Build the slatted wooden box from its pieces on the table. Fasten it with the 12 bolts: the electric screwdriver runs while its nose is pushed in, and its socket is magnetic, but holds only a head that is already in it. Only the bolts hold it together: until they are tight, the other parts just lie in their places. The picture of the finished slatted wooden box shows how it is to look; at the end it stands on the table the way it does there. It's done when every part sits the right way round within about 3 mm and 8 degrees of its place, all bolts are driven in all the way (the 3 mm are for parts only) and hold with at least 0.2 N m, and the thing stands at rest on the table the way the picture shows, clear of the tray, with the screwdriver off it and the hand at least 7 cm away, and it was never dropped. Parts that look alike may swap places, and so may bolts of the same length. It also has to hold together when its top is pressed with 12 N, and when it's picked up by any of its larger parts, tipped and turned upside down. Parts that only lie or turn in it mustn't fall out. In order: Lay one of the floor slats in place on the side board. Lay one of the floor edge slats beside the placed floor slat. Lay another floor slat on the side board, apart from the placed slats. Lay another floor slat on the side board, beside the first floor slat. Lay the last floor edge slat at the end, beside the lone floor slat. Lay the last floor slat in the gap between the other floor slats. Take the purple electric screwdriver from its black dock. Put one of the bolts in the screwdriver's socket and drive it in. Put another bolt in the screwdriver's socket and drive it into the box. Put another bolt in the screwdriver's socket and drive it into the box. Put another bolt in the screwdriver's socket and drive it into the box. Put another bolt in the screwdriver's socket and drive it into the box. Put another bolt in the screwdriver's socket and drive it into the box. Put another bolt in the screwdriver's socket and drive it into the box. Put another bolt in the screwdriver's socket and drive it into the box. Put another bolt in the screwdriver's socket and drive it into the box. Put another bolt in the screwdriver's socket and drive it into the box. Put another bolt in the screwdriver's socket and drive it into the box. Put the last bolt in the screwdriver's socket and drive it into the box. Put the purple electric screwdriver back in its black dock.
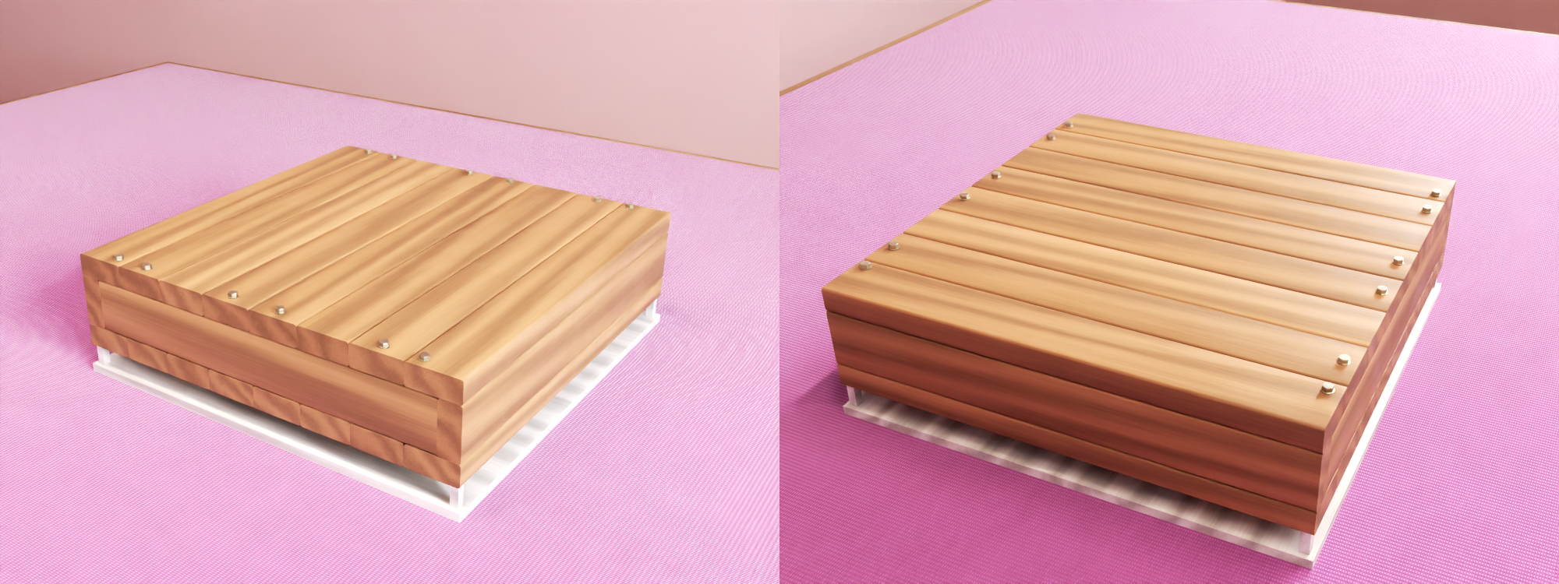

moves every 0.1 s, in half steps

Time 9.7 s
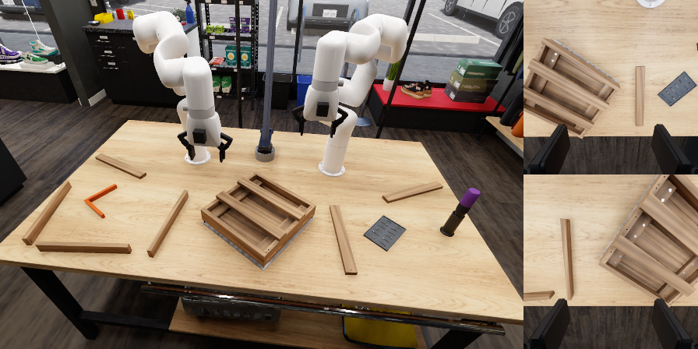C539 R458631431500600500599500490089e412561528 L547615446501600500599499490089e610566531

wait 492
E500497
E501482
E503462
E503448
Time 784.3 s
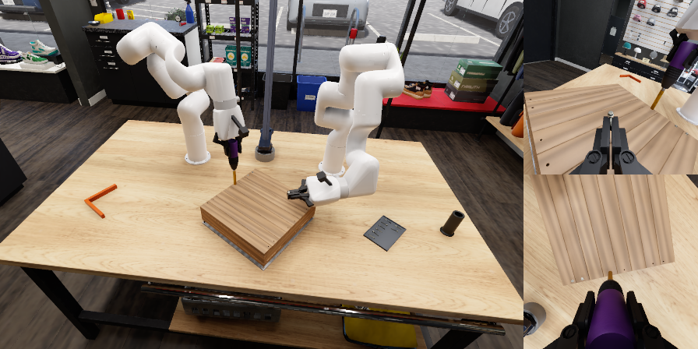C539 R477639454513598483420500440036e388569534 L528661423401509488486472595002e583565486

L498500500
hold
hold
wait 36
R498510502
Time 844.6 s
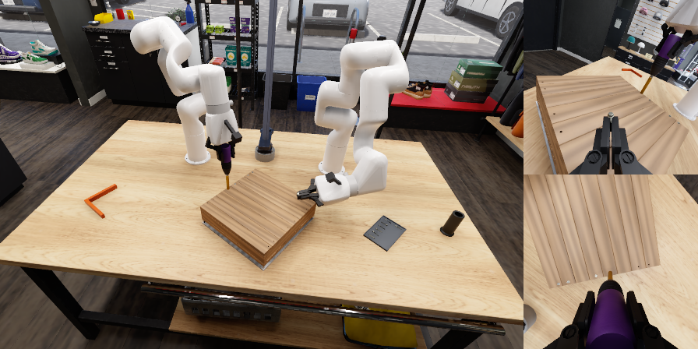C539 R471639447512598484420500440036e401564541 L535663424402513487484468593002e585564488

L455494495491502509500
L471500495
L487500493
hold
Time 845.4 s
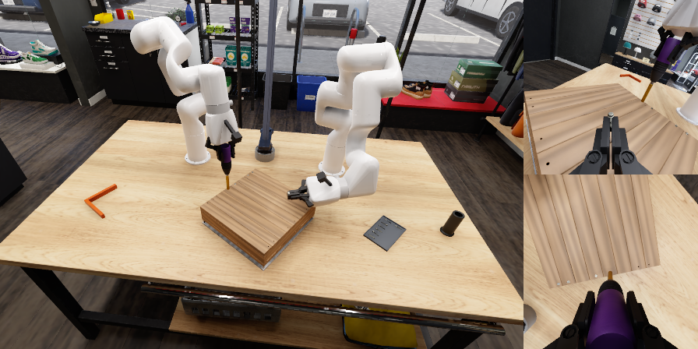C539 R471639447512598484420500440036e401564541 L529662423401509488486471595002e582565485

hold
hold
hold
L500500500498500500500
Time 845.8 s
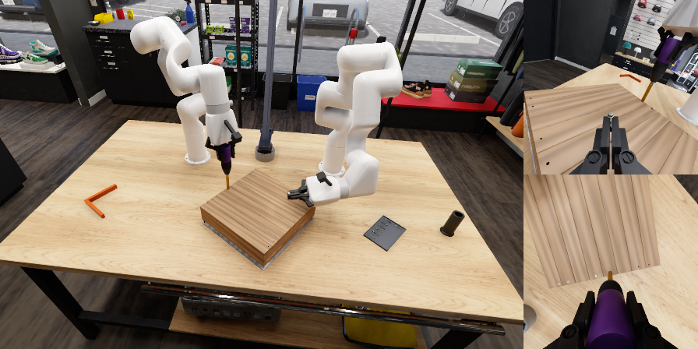C539 R471639447512598484420500440036e401564541 L529662423401509488486471595002e582565485

hold
hold
hold
hold
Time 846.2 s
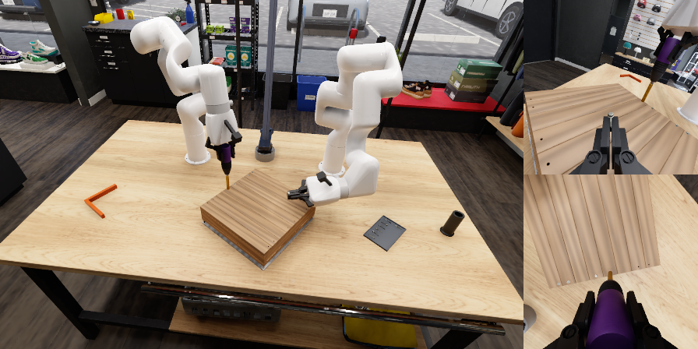C539 R471639447512598484420500440036e401564541 L529662423401509488486472595002e582565485

hold
hold
hold
hold
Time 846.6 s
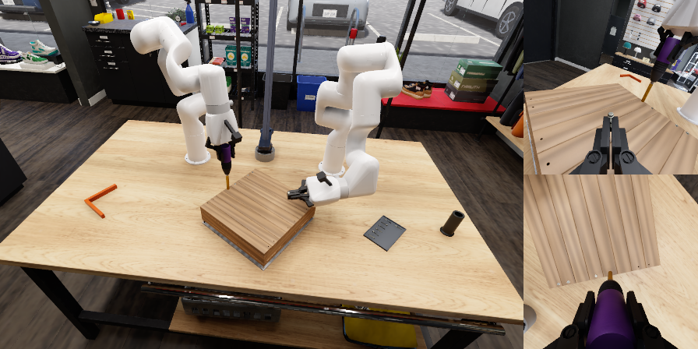C539 R471639447512598484420500440036e401564541 L529662423401509488486472595002e582565485

hold
hold
hold
hold
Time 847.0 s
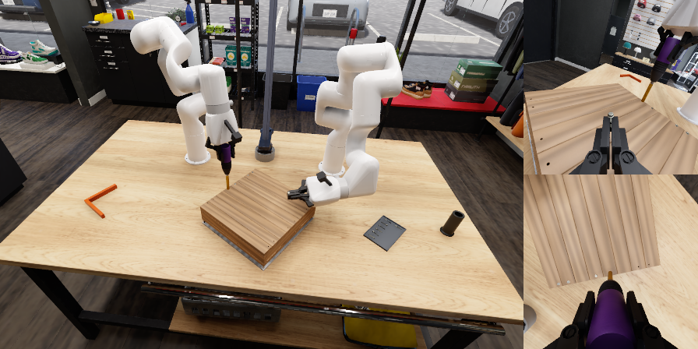C539 R471639447512598484420500440036e401564541 L529662423401509488486472595002e582565485

hold
hold
hold
hold
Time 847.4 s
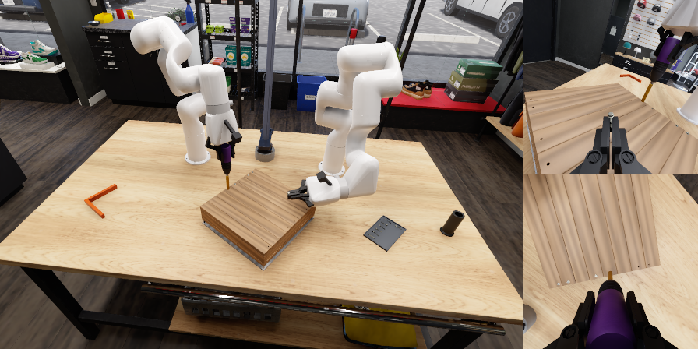C539 R471639447512598484420500440036e401564541 L529662423401509488486472595002e582565485

hold
hold
hold
hold
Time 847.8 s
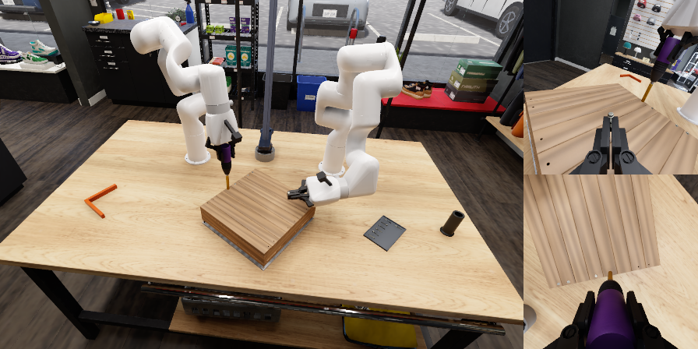C539 R471639447512598484420500440036e401564541 L529662423401509488486472595002e582565485

hold
hold
hold
hold
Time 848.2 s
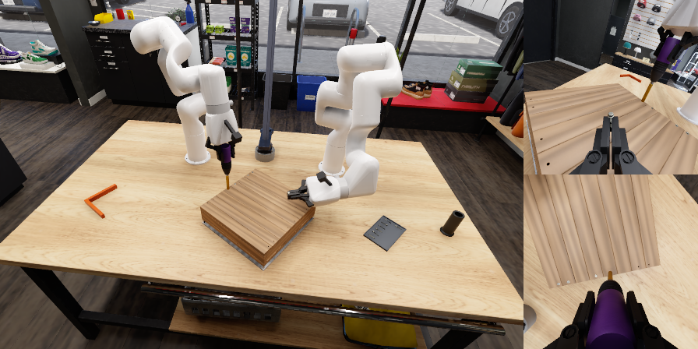C539 R471639447512598484420500440036e401564541 L529662423401509488486472595002e582565485

hold
hold
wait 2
R498508502
R498502502
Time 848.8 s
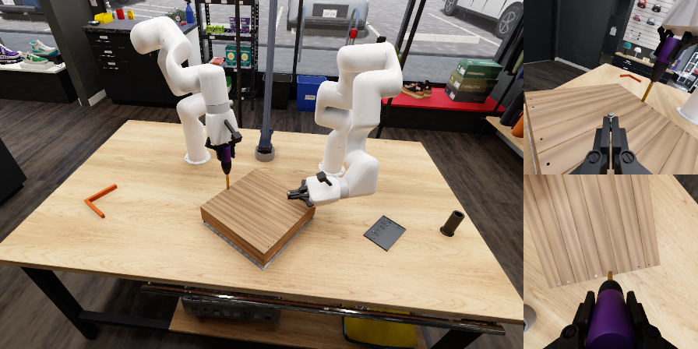C539 R471639447512598484420500440036e401564541 L529662423401509488486472595002e582565485

R500490502
R504478502
R517464494500498502500
R534450482500494500500
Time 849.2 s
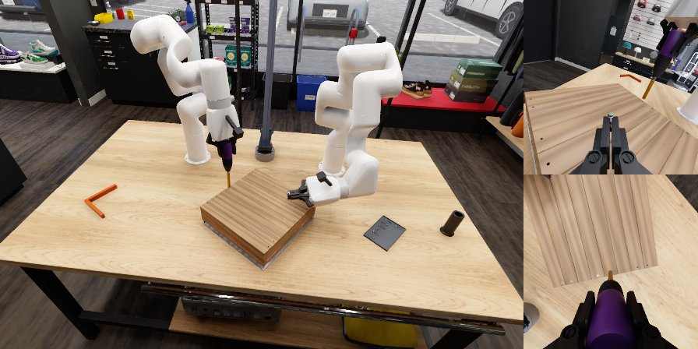C539 R474633446511598484421499439036e402564541 L529662423401509488486472595002e582565485

R556454474502490500500
R571456466500490500500
R588458461500488500500
R594458456500486500500
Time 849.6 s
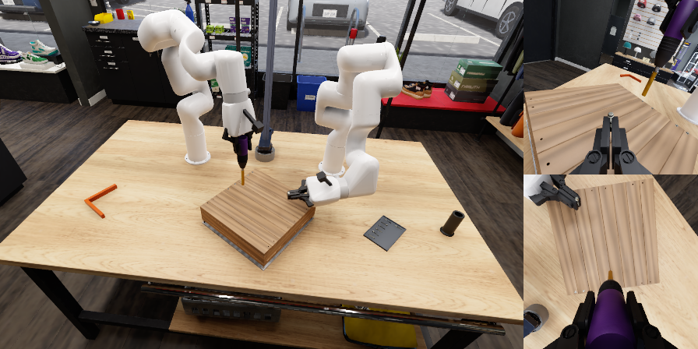C539 R489625439513598486426500433036e412561532 L529662423401509488486472595002e582565485

R597460452500484500500
R596462452498486500500
R596462454498486498500
R594460458498486498500
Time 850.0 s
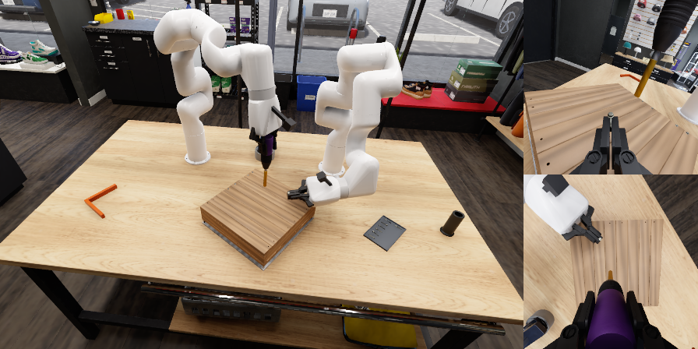C539 R509618429514598487434500425036e431561521 L529662423401509488486472595002e582565485

R586468461498488498500
R579480464500490500500
R555492472500494500500
R540494480
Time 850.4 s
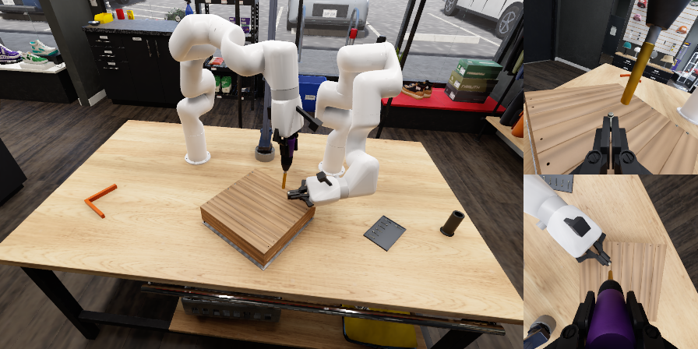C539 R523615423514598488439499421036e445565511 L529662423401509488486472595002e582565485

R521498490
R510500495
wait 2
R500498500
hold
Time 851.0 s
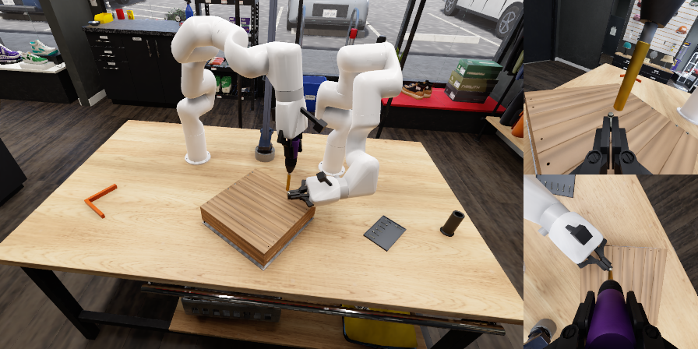C539 R526615422515598488439499421036e448567510 L529662423401509488486472595002e582565485

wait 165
R502500498
R504502496
R506506495500498500500
R504504498
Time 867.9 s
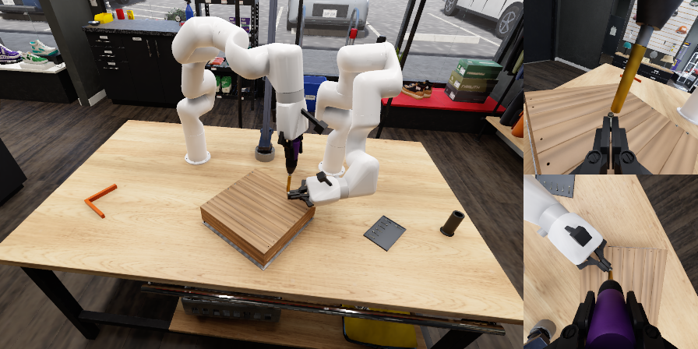C539 R526616421515598488439499421036e448567509 L529662423401509488486472595002e582565485

R500504500
R500504500
R500504500
R500504498
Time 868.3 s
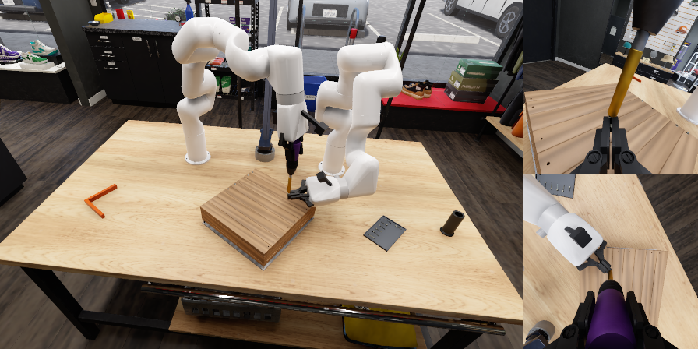C539 R527617421515598488439499420036e448567509 L529662423401509488486471595002e582565485

R500502496 L500498500
hold
R498500498 L500498498492500499500
L500498496477500496500
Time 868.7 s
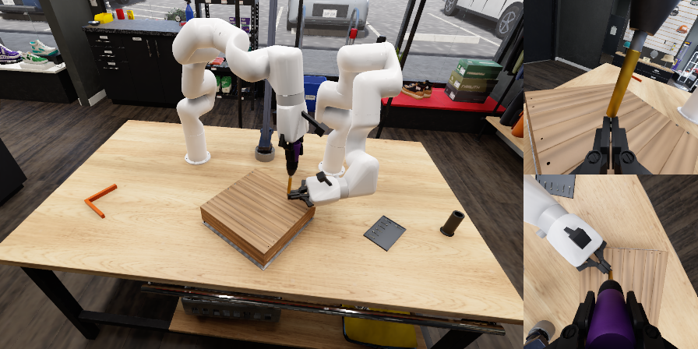C539 R527617421515598488439500420036e449567509 L529662423401510487485473595002e582565486

L500498496465500496500
R498500502 L502498496461500496500
L502498496470500497500
R498500500 L502498496484500498500
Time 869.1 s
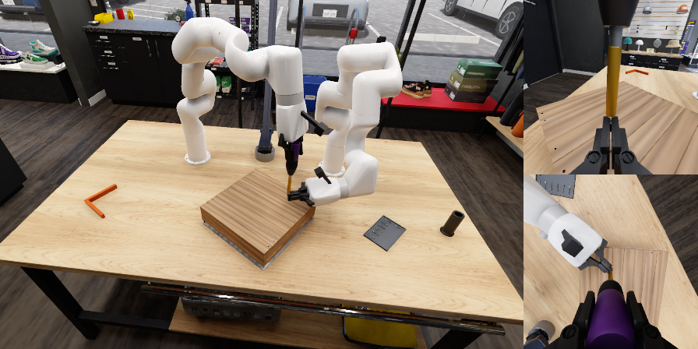C539 R526617421516598488439500420036e448567509 L529662422402509485485497599002e582565486

hold
hold
hold
hold
L500498500
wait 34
R502500500
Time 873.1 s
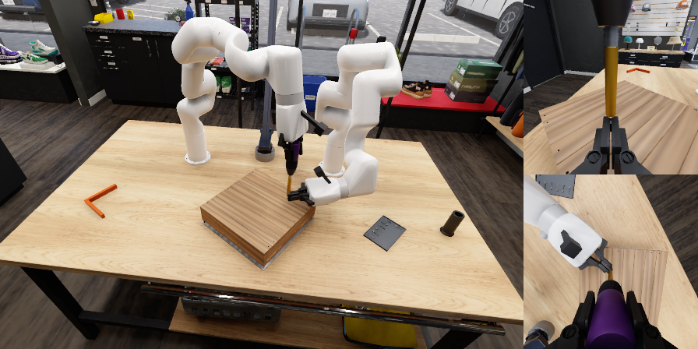C539 R526617421516598488439500420036e448567509 L528662422402510485485499599002e582565486

R502500498500506502500
R500500498500522500500
R498500498500534500500
R498500498500540500500e509500509
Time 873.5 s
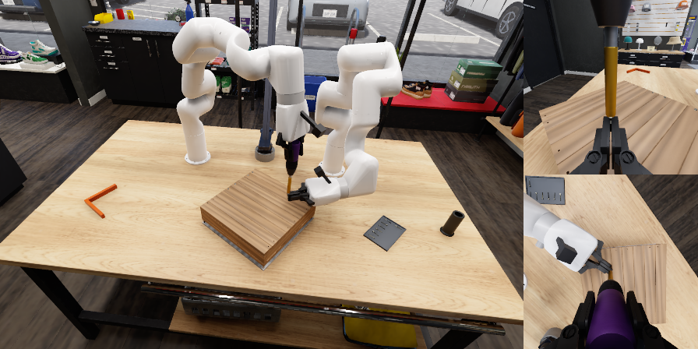C539 R526617420514598486429500429036e449567509 L529662422402510485485499599002e582565486

R500502500500540502500
R500498500500540502500
R500498500500534500500
R500498498500518500500
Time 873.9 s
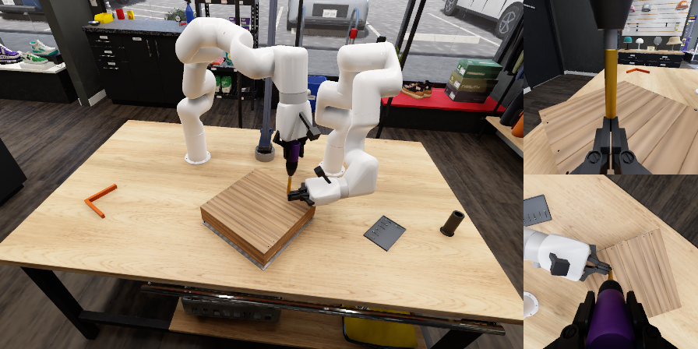C539 R526617420509598483412500453036e451568510 L529662422402510485485499599002e582565486

R500498500
hold
hold
hold
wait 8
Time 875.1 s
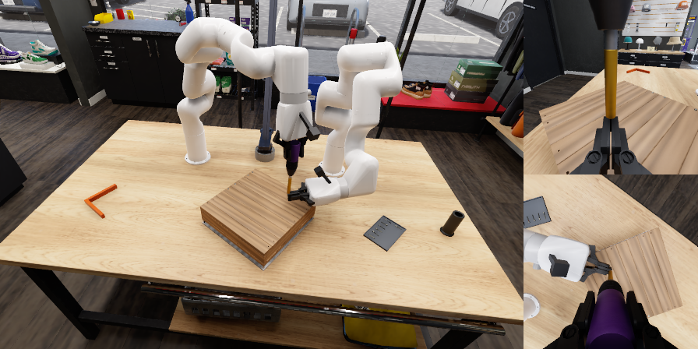C539 R526617420509598483411500453036e451568510 L529662422402510485485499599002e582565486

hold
hold
hold
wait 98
L500500500500500500514
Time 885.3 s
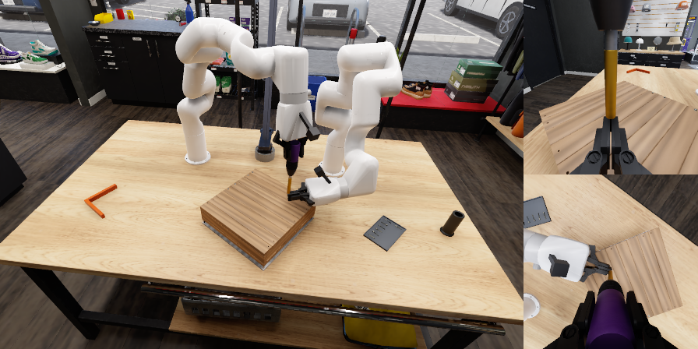C539 R526617420509598483411500453036e451568510 L529662422402510485485499599002e582565486

L500500500500500500510
hold
hold
hold
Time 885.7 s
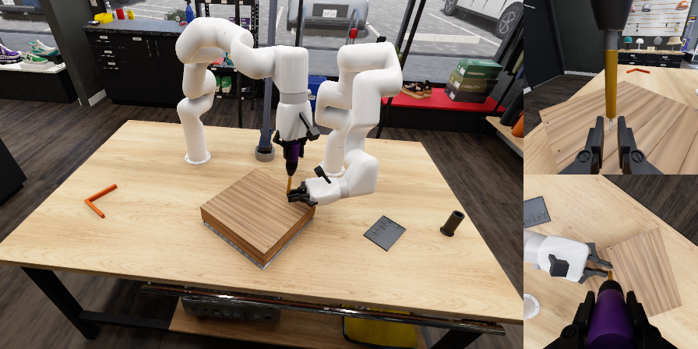C539 R526617420509598483411500453036e451568510 L529662422402510485485499599016e582565486

hold
L502500500
L506500501
L516502500500500500493
L530504501498500496500
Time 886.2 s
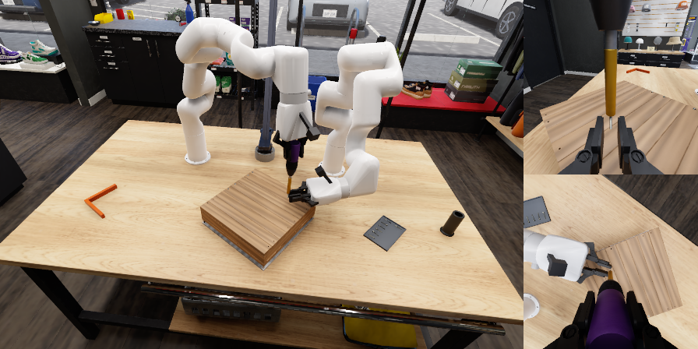C539 R526617420509598483411500453036e451568510 L530662422402510485485499599016e582565486

R498498500 L544506501497500490500
R488498503 L562512502494502481500
R473498507500498500500 L579520504489504469500
R451500511500496500500 L597524500483504457500
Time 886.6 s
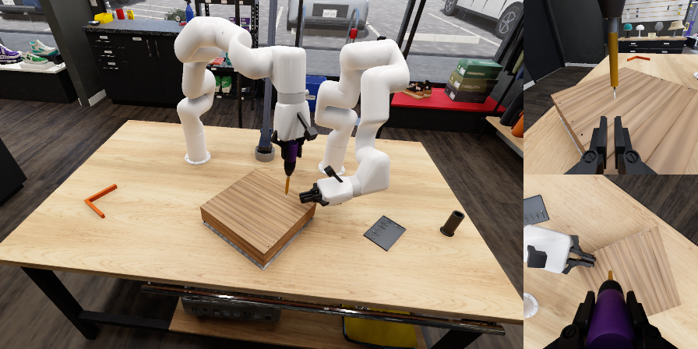C539 R524618421509598483412500453036e449567511 L542665422403522485486506599008e586563490

R429506513500496500500 L606526499481506450500
R407508516500494500500 L614530498480510444500
R393506519500492500500 L616532498482512440500
R388508522500492500500 L614530496482514440500
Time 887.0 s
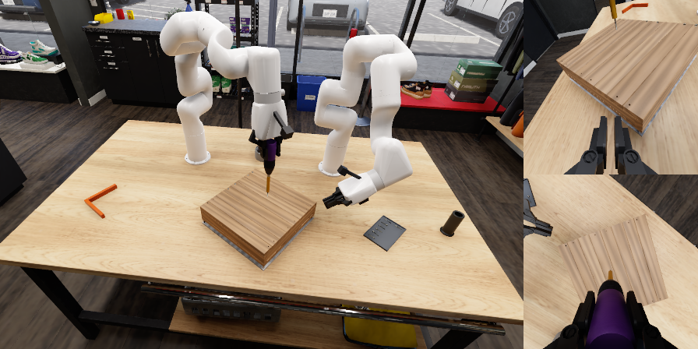C539 R506619424509598483414499449036e434561518 L565671422417554485497523597008e592561501

R390514526502492500500 L612528494484516441500
R390516528502492500500 L612526496484518441500
R390512526502492500500 L615522500486520439500
R392512523500492500500e420508541 L615524500490520441500
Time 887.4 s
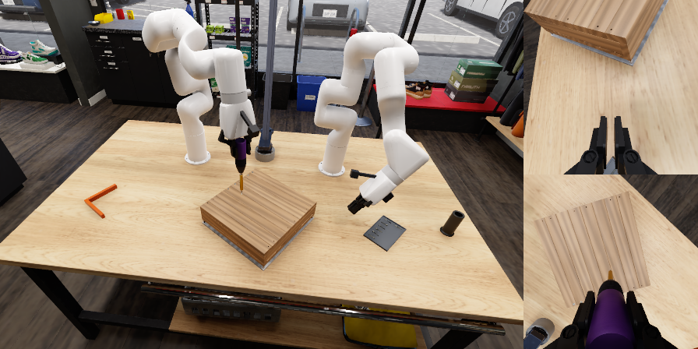C539 R486622428511598484417500445036e417560528 L585676422439578486517531594008e595560508

R394514521500492502500 L614526498492522441500
R407514516502494500500 L612528498494524442500
R423518514502494500500 L614530498496524440500
R445518508 L610534497498524442500
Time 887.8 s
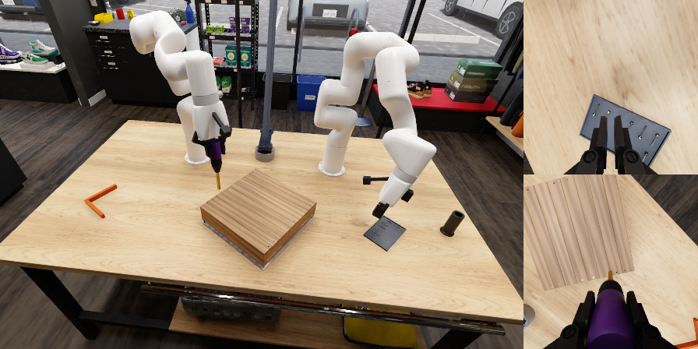C539 R463626433512598485420500440036e404563535 L612681422477596488546522586008e595560507

R466514506500498502500 L608534497500524444500
R486510503 L592534494501520454500
R494504499 L570534495500516464500
L546534497499512476500
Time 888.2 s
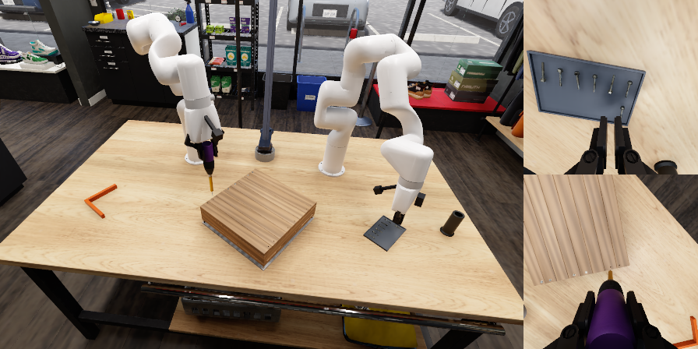C539 R459629433511598485420499439036e402564537 L631688421507599489562504578008e593562498

R500498498 L528530499501506486500
L514524501
L504514502
L502508502
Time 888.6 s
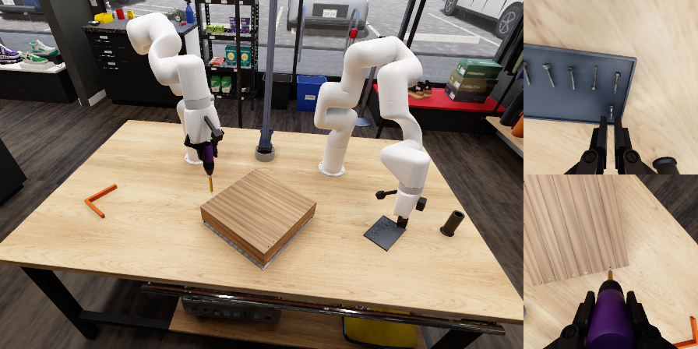C539 R459629433511598485420499439036e402564537 L635693421513599490565500576008e593563492

L498504500
hold
hold
hold
hold
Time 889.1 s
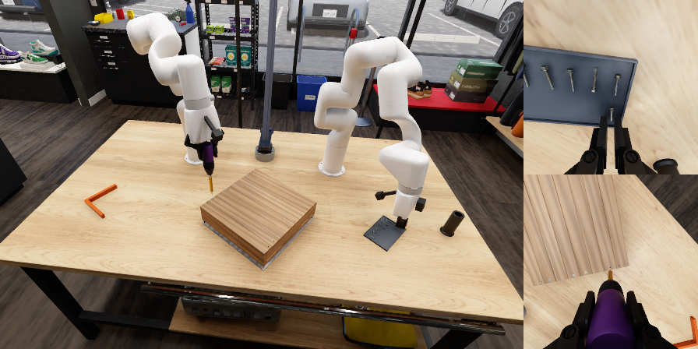C539 R459629433511598485420499439036e402564537 L635694421513599489565500576008e592563491

hold
hold
hold
hold
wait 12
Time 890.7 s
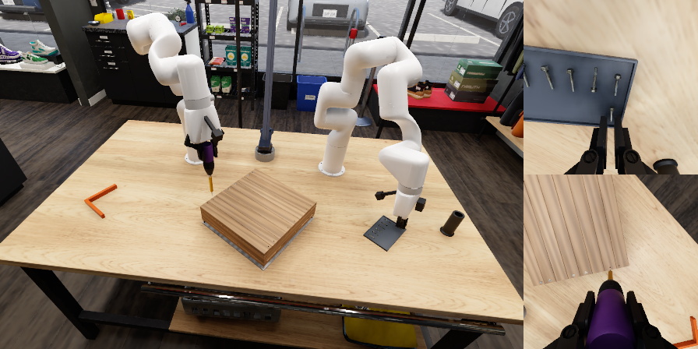C539 R459629433511598485420499439036e402564537 L635694421513599489565500576008e592563491

hold
R504500498
R505502493
R504506496
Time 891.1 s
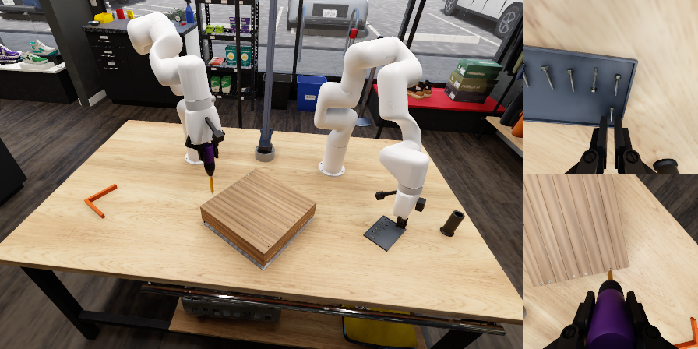C539 R459629432511598485420499439036e403563536 L635694421513599489565500576008e592563491

R500508498
R500510502
R500508500
R500506500
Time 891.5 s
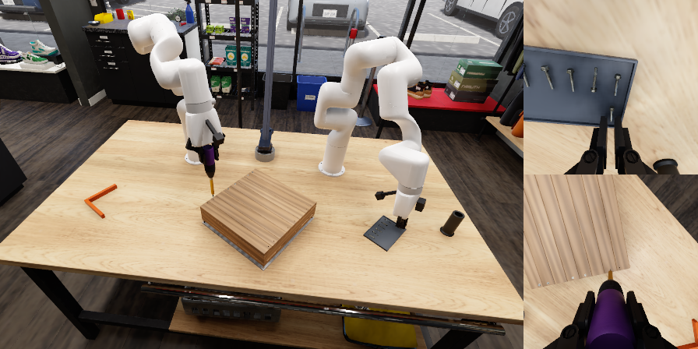C539 R459631432511598485420499439036e403563536 L635694421513599489565500576008e592563491

R498506500
R498504500
R500504500
R500506502
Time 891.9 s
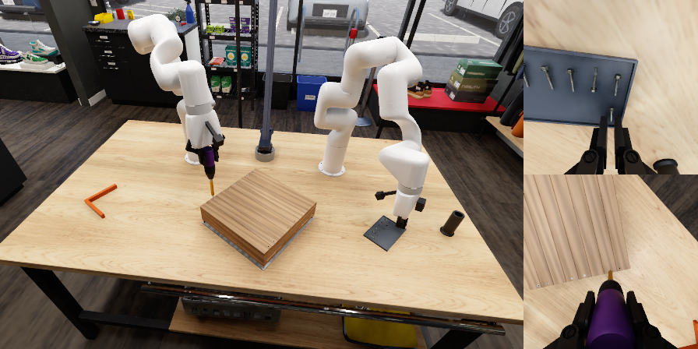C539 R459633432511598485420500440036e403563536 L635694421513599489565500576008e592563491

R500508502
R498506500
R500506500
hold
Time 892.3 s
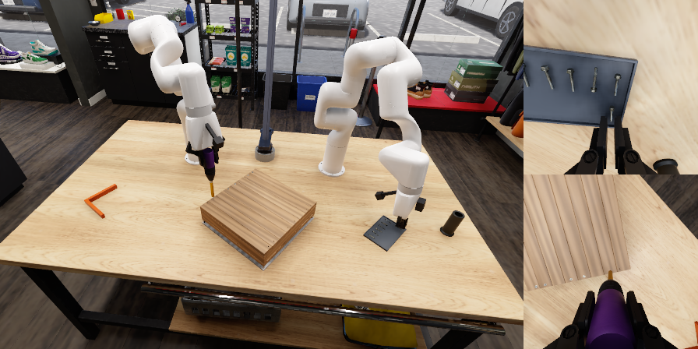C539 R459635432511598485420500440036e403563536 L635694421513599489565500576008e592563491

R500500500
hold
hold
hold
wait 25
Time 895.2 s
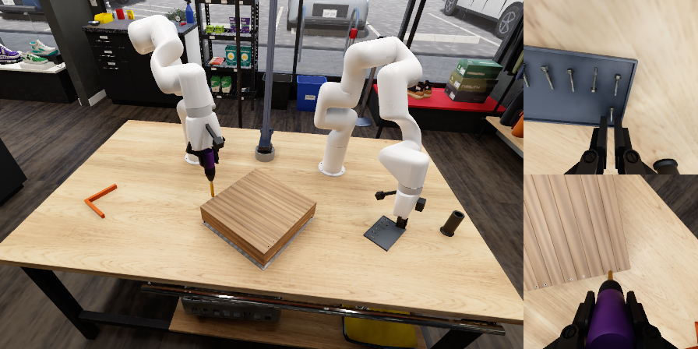C539 R459635432511598485420500440036e404563536 L635694421513599489565500576008e592563491

L500504500500502500500
L502508498500504498500
L502510498500504500500
L502508498500504500500
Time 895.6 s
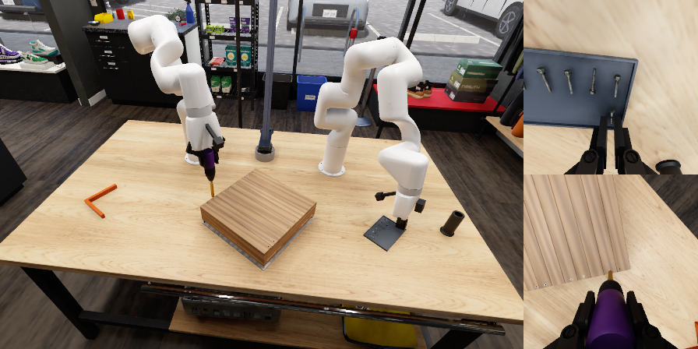C539 R459635432511598485420500440036e404563536 L635695421513598489566499575008e592564490

L500508498
L498508498
hold
L500502498
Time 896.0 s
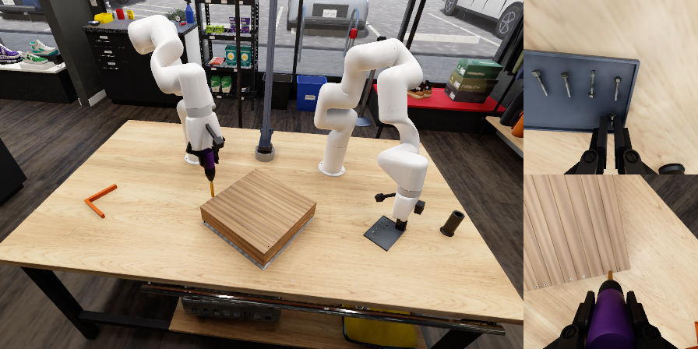C539 R459635432511598485420500439036e404563536 L635696420513599489567499574008e592564488

L498500496
L498502496
L500504498
L500506500
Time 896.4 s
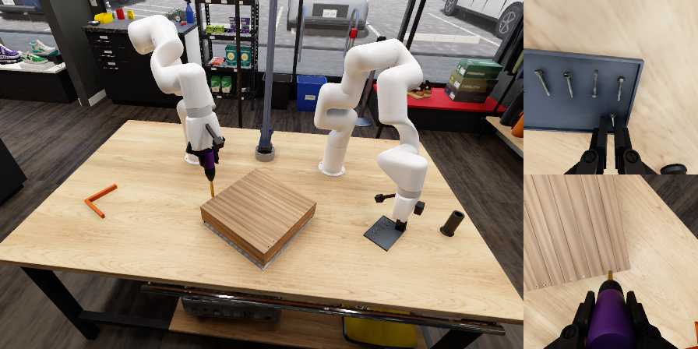C539 R459635432511598485420500440036e404563536 L635697420513599489567499574008e592564487

L502506500
L500500500
hold
hold
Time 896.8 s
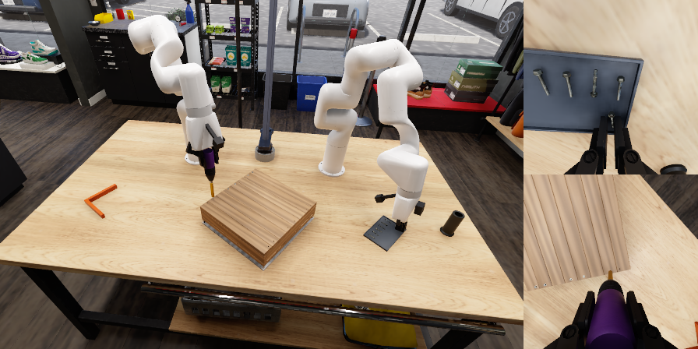C539 R459635432511598485420500440036e404563536 L635697420513599489567499574008e592564487

hold
hold
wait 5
R500500500 L502500500500500500492
R498506502
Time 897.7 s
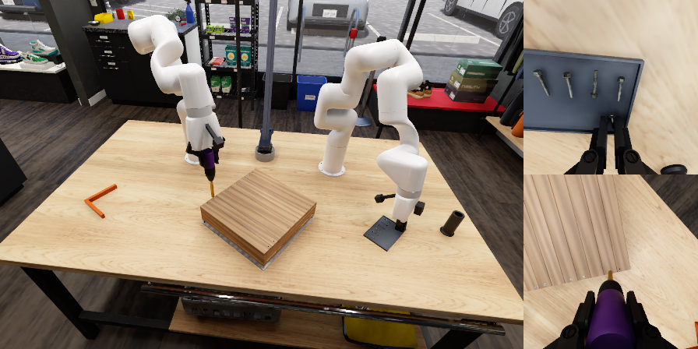C539 R459635432511598485420500439036e404563536 L635697420513599489567499574007e592564487

R498510504
R496512504
R498512502
R498516502
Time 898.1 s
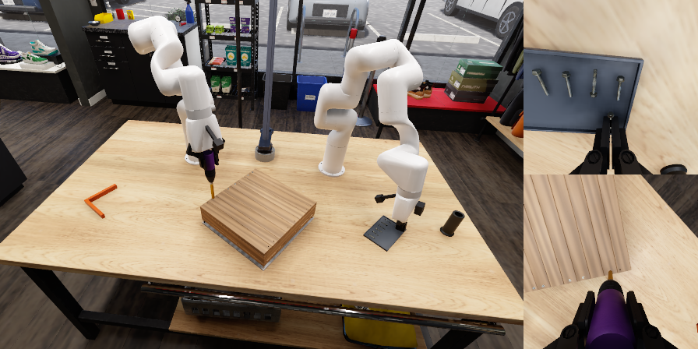C539 R459637432512598484420500439036e403563536 L635697420513599489567499574002e592564487

R498518502
hold
hold
hold
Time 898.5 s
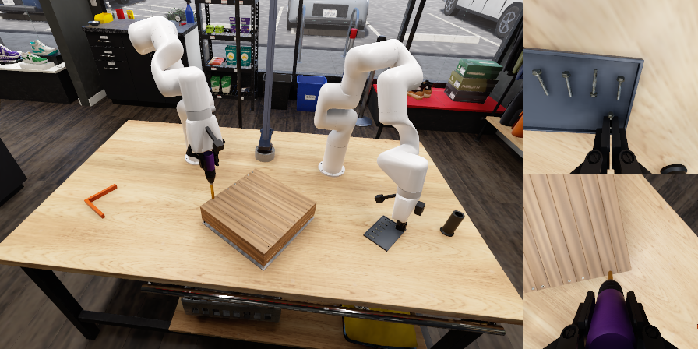C539 R459637432512598484420500440036e404563536 L635697420513599489567499574002e592564487

hold
hold
hold
R498512504
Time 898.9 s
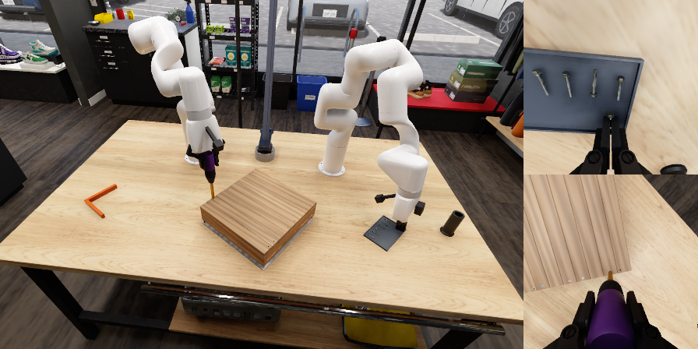C539 R459637432512598484420500439036e404563536 L635697420513599489567499574002e592564487

hold
hold
hold
hold
